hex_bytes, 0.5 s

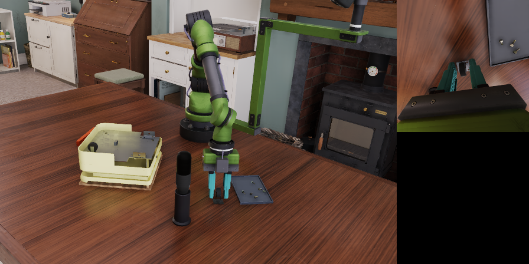R 85 577 909, 1 99 -13, 100 0 5, 30. Camera 1362, 2 40 92, 100 -5 0

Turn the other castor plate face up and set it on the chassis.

800800800800800800FFB
